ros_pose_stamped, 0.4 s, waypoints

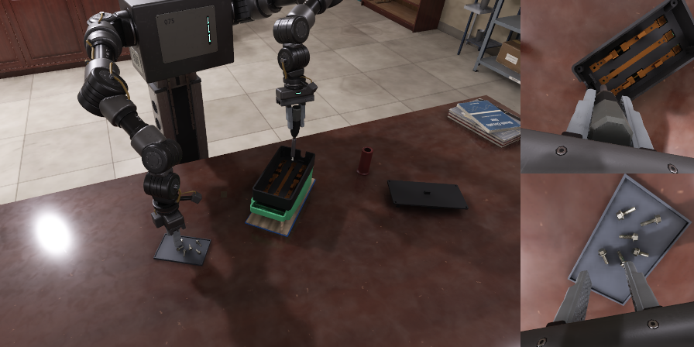R 646 -312 42, 0 1 -100, 100 5 0, 42. L 577 161 241, 23 -5 -97, -20 -98 1, 29. Base. Camera 1432 -485 922, -66 39 -64, 51 86 0
right_pose: {position: {x: 0.6464, y: -0.3116, z: 0.0422}, orientation: {x: -0.689, y: -0.725, z: -0.003, w: 0.002}}
right_gripper: {position: 0.0416}
left_pose: {position: {x: 0.5772, y: 0.1610, z: 0.2409}, orientation: {x: 0.988, y: -0.097, z: 0.117, w: 0.015}}
left_gripper: {position: 0.0290}
base: {forward: 0.0000, left: 0.0000, turn_left: 0.000}

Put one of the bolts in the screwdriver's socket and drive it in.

right_pose: {position: {x: 0.6462, y: -0.3116, z: 0.0424}, orientation: {x: -0.689, y: -0.725, z: -0.003, w: 0.002}}
left_pose: {position: {x: 0.5853, y: 0.1597, z: 0.2408}, orientation: {x: 0.988, y: -0.097, z: 0.117, w: 0.015}}
left_gripper: {position: 0.0000}
